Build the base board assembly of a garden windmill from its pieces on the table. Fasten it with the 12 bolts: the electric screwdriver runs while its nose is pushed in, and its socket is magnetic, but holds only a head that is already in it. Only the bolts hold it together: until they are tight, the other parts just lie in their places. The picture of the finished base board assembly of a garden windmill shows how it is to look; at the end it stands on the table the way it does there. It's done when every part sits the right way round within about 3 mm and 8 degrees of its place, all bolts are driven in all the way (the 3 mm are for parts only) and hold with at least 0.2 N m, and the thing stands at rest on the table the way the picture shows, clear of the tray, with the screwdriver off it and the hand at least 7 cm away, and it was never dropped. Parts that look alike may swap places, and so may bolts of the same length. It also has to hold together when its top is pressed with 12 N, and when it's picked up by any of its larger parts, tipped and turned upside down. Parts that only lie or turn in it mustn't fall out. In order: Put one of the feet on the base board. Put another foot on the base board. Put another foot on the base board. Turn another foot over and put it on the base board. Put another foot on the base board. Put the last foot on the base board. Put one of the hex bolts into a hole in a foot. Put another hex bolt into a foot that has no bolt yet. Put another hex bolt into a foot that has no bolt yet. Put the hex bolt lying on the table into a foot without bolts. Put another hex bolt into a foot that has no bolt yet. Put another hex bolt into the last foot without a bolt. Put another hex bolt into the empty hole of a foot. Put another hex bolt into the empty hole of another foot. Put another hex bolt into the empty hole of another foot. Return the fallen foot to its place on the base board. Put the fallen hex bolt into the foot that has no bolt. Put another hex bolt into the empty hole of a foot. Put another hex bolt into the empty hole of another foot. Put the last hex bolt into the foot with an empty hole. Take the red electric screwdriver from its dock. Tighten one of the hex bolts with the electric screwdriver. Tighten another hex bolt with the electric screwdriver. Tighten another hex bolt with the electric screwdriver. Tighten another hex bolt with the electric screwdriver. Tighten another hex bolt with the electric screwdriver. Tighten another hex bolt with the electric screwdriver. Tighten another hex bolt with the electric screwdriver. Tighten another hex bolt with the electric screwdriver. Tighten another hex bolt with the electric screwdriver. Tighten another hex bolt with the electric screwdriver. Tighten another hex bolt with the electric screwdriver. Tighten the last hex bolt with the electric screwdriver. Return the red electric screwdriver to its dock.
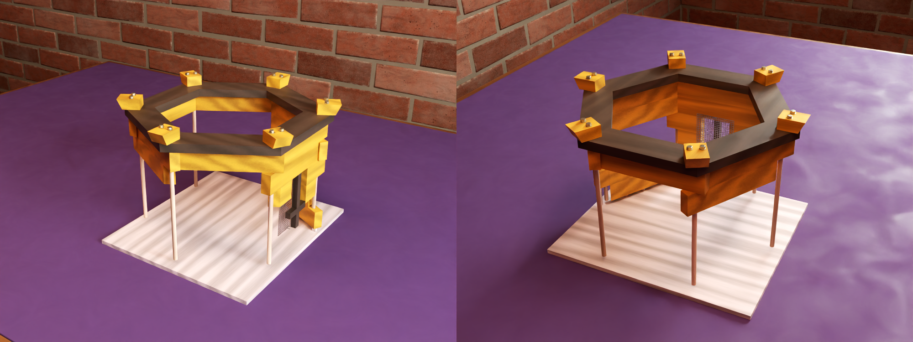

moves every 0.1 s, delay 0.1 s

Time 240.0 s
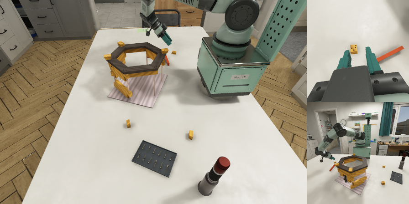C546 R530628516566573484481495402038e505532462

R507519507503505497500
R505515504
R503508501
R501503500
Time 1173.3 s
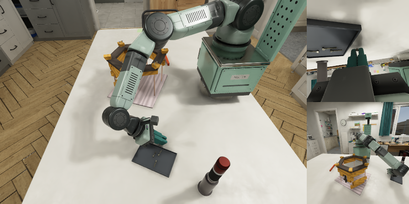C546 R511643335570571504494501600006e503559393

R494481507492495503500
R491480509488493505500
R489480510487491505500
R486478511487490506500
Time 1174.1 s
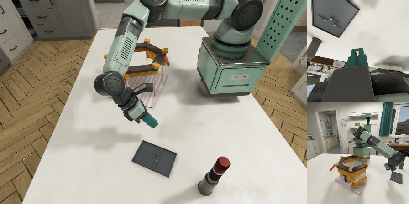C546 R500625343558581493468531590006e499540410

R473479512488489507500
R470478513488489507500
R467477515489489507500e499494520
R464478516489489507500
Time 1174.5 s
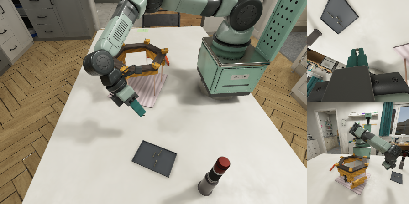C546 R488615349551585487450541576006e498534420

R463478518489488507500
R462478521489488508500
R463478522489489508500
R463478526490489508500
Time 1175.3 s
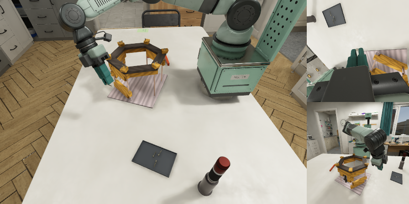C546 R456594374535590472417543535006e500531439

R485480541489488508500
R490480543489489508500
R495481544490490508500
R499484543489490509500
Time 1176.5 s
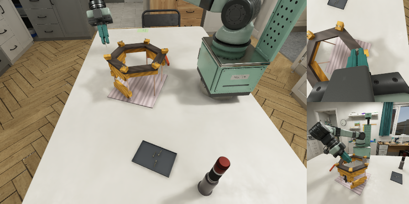C546 R448582421517579441402508483006e515535480

R497521505496499503500
R499518502
R500511500e500509501
R500505500
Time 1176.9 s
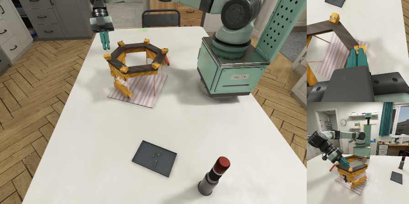C546 R447590423515576437402504481006e516542483

hold
hold
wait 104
R500501500
R500502500
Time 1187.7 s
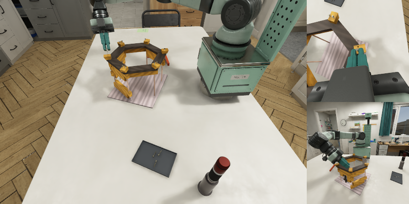C546 R447591423515576437402504481006e516543484

R500503500
R500503500
hold
R500501500
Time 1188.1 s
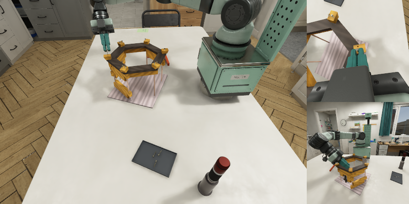C546 R447592423515576437402504481006e516544484

R500501501
hold
R500501500
hold
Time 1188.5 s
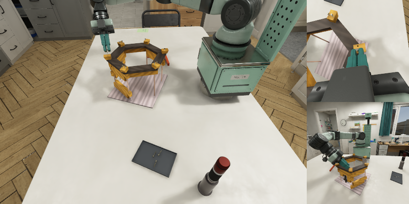C546 R447592424515576437402504481006e516544484

R500501500
R500501500
R500501500
R500501500
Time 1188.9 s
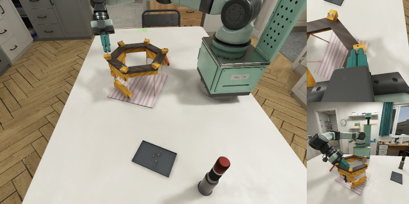C546 R447593424515576437402504481006e516544484

R500503500
R500504500
R500503500
R500503500
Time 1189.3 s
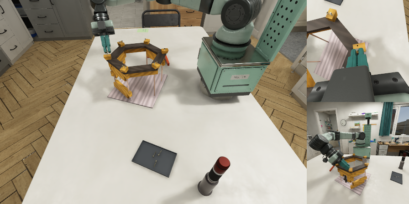C546 R447594424515576437402504481006e516545484

R500504500
R500503500
hold
hold
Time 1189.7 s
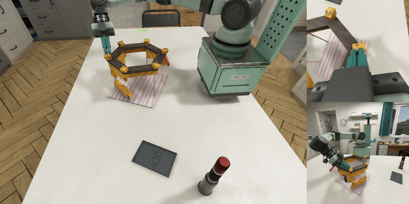C546 R447595424515576437402504481006e516546484

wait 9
R500500500500500500514
R500500500500500500505
hold
hold
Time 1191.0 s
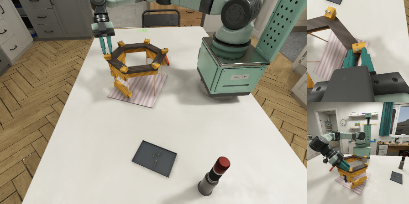C546 R447595424515577437402504481011e516546484

hold
hold
hold
hold
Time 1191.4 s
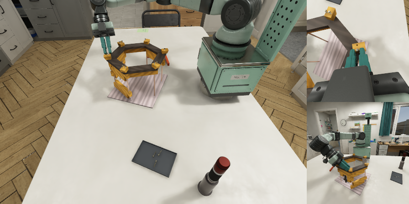C546 R447595424515577437402504481011e516546484

hold
hold
hold
hold
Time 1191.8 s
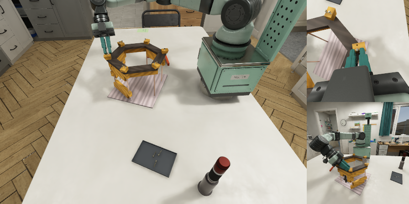C546 R447595424515577437402504481011e516546484

hold
hold
hold
hold
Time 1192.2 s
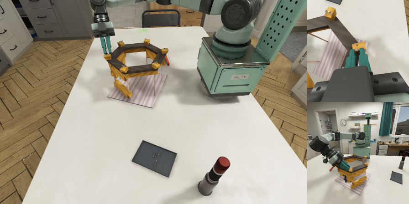C546 R447595424515577437402504481011e516546484

hold
hold
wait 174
R500498501
R499491504
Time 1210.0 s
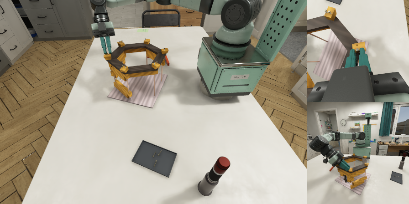C546 R447595424515577437402504481011e516546484

R498484505500501499500
R499479504502503498500
R501479501504506496500
R502484497505510493500
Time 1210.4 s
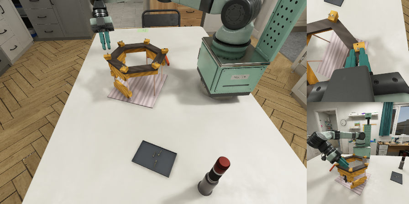C546 R446589425515577438402505483011e516542483

R503490494506513491500
R503493491507514491500e501487497
R503495490507514491509
R503496489507515491500
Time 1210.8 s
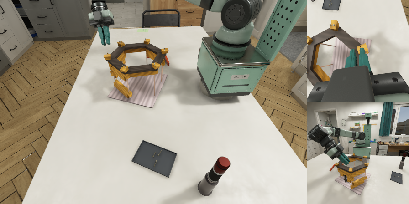C546 R448584423514581442402518502011e517534482

R503497488507516492500
R502498486506516493500
R501499486505515493500
R500500485505516493500
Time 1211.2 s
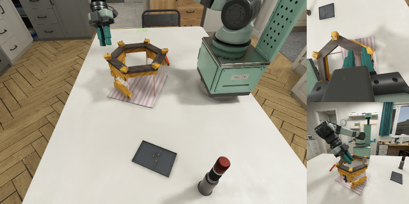C546 R449582417511585448409530530020e517526479

R500501484505516493500
R500502483505516493500
R499502483505517494500
R498503481505517495500e496490487
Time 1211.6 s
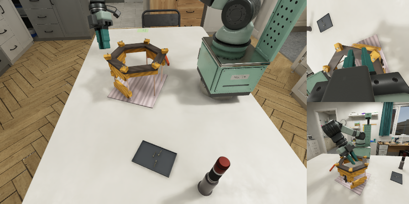C546 R449583410508587452422536551020e516521475

R498504480504517495500
R498504478503517495500
R498504477503517495500
R497505477503517495500
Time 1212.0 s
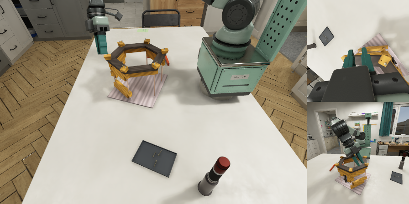C546 R448585401504590456441538572020e514517468

R497505476502518495500
R497505475501518496500
R498506474501518496500
R500507473501518496500
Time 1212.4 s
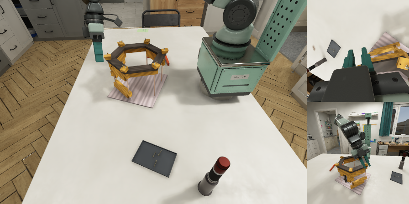C546 R446587391499591458466539586020e512513460

R501507472500518496500e496494480
R502507472500518497500
R503508471499518497500
R505508470498518496500
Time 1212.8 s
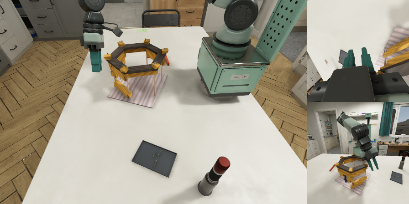C546 R446590378493591460493539592020e510510450

R506509472498518496500
R509509472498518497500
R511509474497517497500
R514510475496517496500e503492481
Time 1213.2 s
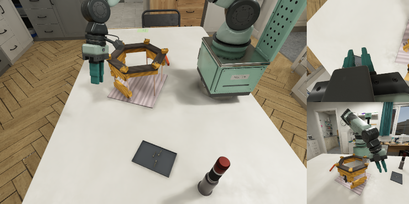C546 R449594366487591460521542588020e510506439

R515510476495518496500
R517510476495517497500
R519511476495517496500
R521512477494517496500
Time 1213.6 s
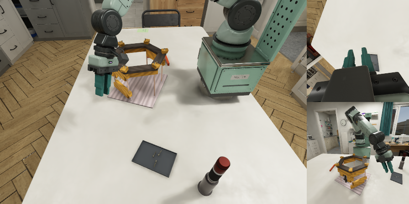C546 R457599353481589458548546575020e512500427

R523512478493517496500
R524512479493516495500
R526514480492516495500
R525514482492516495500
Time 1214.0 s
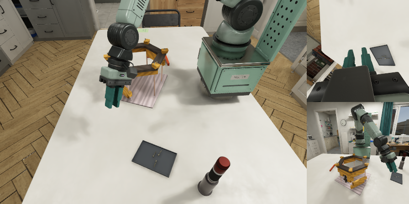C546 R465604344477586455566548557020e515497417

R525514482491515494500
R524514484491515494500
R526515485491515494500
R525514486490514494500
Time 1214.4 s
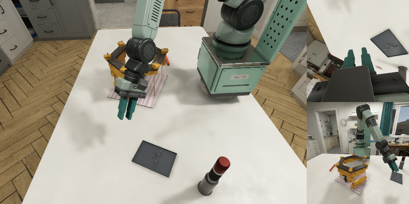C546 R478611336471581449583548530020e518497405

R524515487490513493500e497510487
R523515486489513493500
R521515485489512493500
R519517486489512492500
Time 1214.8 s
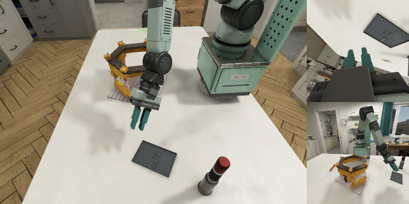C546 R487617330468576443590543507020e517500401

R519518486488511491500
R517516486488511491500
R515517486488510491500
R514518486487509490500
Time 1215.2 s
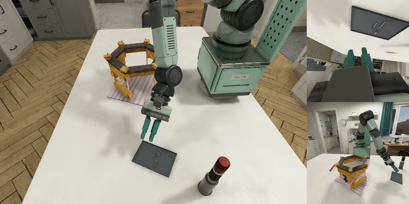C546 R495624324467570436594530484020e510512400

R511518487488509490500
R509517486488508490500
R507515488489506491500
R505514491491505492500e491532507
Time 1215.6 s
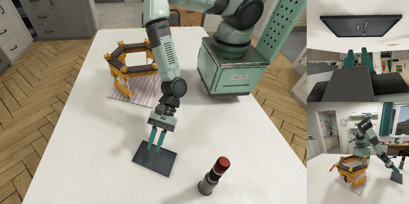C546 R500632318468562428594512468020e503529403

R502512494494504495500
R502512495497502497500
R501510497
hold
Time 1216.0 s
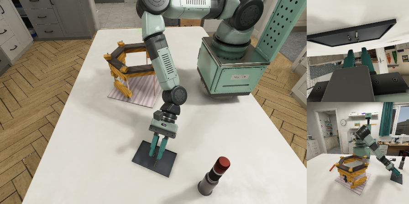C546 R501638315468557425592500461020e500540405

R501502500
hold
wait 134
R500502499500500500492
R501505498
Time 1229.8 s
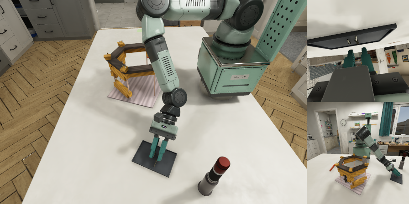C546 R501639315468557424592500461020e500541405

R501506497500499500500
R500507497
R500507498
R500506498
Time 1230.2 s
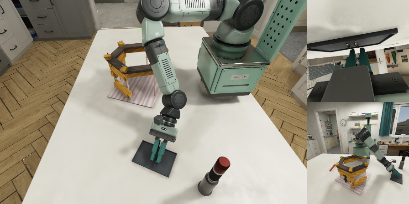C546 R501642313469557424593500462012e500544404

R499504498
hold
hold
R500500500500500500488
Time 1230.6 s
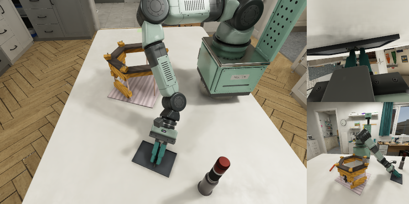C546 R501644313469557424593500462012e500546404

hold
hold
hold
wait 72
R500494501
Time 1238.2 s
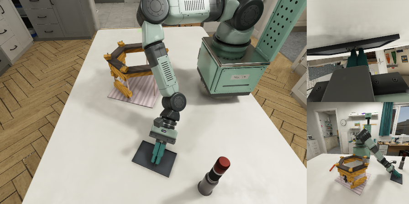C546 R501644313469557424593500462006e500546404

R500487501
R498477504503499501500
R495470508507498502500
R490465515511497504500e517438494
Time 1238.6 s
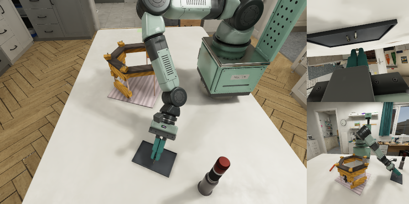C546 R501636314469559426593502463006e500540404

R486466521515496505500
R481466527517496505500
R478466531517495504500
R476468533516495504500
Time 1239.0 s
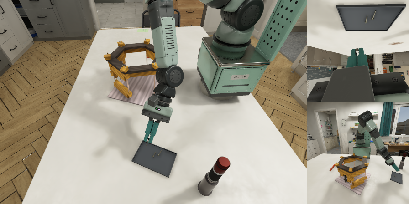C546 R494621324469572438594516471006e509512402

R474469535516495504500
R475472535516495503500
R474474535516496502500
R474474537516496501500
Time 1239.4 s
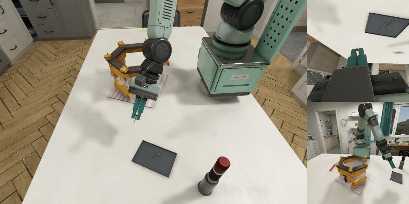C546 R483608340469583454595526483006e523492404

R474473539516495501500
R475475540515495501500
R476477541515496501500
R476478542516496500500e510492502
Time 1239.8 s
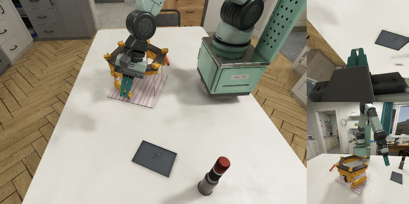C546 R473597357471591472595530496006e533482404

R476479542516496499500
R477481543516497499500
R478481545516497498500
R480483546517497498500
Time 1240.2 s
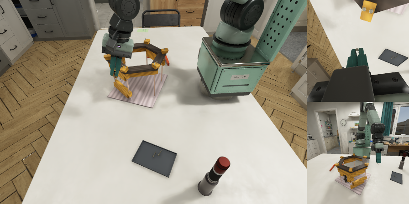C546 R462586378474596495596526510006e536479405

R482486547517497497500
R484489546517497496500
R485491546518498496500
R486495542518498496500
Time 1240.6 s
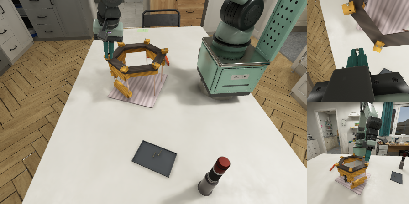C546 R456581396478596516596518519006e535481405

R487500537517499495500
R488506532516499495500
R490510525514500496500
R493515517511500497500
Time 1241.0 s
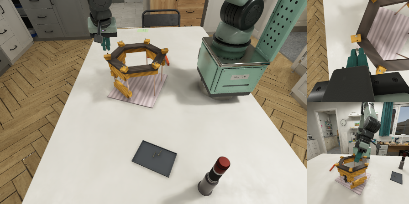C546 R450582412485591539597506524006e529487402

R495519510507500498500
R497518504503500499500
R499513501
R500507500
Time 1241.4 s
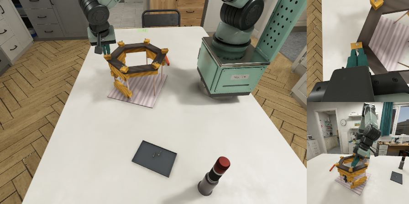C546 R448590416488587547597500524006e523494398

R500502500
hold
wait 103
R500501501
R499502501
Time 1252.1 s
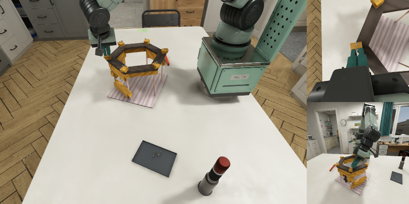C546 R448591416488587547597501524006e523494398

R499503501
R499503500
R500502500
R500501500
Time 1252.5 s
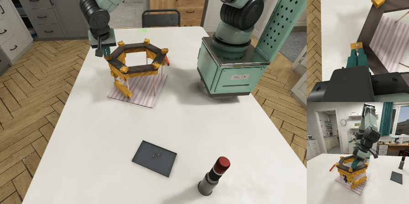C546 R448592416488587547597501524006e522495398

R500501500
R500502500
hold
R500501500
